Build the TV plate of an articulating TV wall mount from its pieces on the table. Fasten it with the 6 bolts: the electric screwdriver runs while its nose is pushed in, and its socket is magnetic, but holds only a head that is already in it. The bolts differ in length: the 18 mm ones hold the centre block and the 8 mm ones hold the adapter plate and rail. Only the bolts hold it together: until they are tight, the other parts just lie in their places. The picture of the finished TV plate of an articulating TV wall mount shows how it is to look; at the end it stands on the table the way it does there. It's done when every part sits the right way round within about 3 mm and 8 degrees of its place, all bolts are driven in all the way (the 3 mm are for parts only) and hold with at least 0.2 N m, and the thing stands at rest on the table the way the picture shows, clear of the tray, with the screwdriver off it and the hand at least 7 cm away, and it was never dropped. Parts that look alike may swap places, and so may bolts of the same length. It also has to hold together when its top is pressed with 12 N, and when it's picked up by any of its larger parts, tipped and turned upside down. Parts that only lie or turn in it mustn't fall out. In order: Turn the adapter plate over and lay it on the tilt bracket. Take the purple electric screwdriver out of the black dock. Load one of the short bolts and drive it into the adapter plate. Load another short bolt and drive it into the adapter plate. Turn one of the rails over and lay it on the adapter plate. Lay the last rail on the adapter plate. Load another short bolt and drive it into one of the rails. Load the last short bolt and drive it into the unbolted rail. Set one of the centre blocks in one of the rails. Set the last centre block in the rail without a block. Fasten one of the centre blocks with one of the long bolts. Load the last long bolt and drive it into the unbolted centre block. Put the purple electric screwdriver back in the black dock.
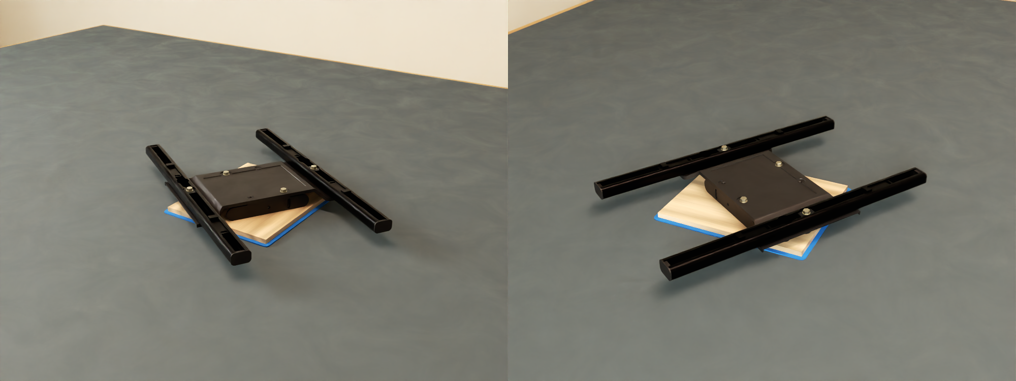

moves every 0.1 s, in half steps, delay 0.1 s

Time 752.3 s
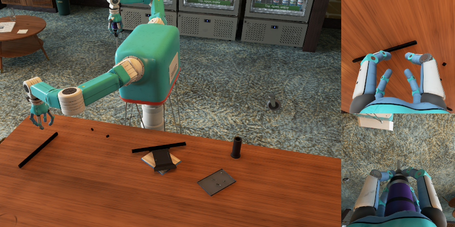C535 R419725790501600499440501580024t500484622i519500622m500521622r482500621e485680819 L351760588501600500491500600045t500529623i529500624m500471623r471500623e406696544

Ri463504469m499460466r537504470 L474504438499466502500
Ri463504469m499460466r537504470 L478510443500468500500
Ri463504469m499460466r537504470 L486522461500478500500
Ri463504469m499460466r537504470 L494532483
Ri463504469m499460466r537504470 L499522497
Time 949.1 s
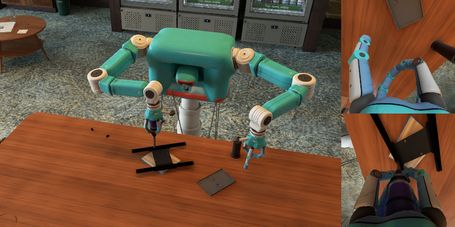C535 R487756573501600498415500447023t500485622i518500622m500520622r482500622e422710608 L593756526500600500416500554000t500503610i575500622m500496610r424500621e648696573

Ri463508467m499460467r537507468
Ri463508467m499460468r537507468e520586513
Ri463508467m499460468r537507468
Ri463508467m499460468r537507468
Rt500527479i463500469m500461469r537500469
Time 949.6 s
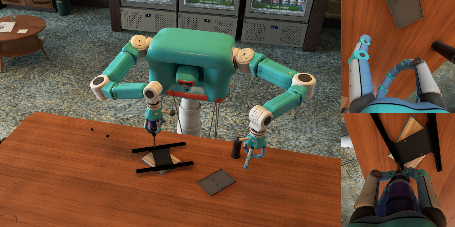C535 R487756573501600498415500447023t500485622i518500622m500520622r482500622e425720609 L593756526500600500416500554000t500503610i575500622m500496610r424500621e648696573

R499504502502496499500
R499498502502488499500t500527480e494490500
R499494502500488500500e491480498
R499494502500494500500e491480498
R499496502
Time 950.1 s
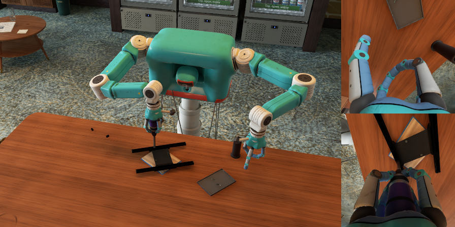C535 R487755573501600498418500442022t500485622i518500622m500520622r482500622e424717608 L593756526500600500416500554000t500503610i575500622m500496610r424500621e648696573

R498496501e496482499
R501494502
R501492502e495478497 L501498502
R501490502
R501488502
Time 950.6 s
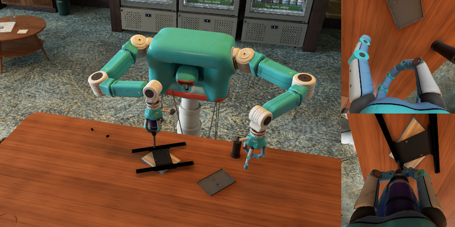C535 R487755573501600498419500442022t500485622i518500622m500520622r482500622e423713608 L593756526500600500416500554000t500503610i575500622m500496610r424500621e648696573

R501486502
hold
hold
hold
hold
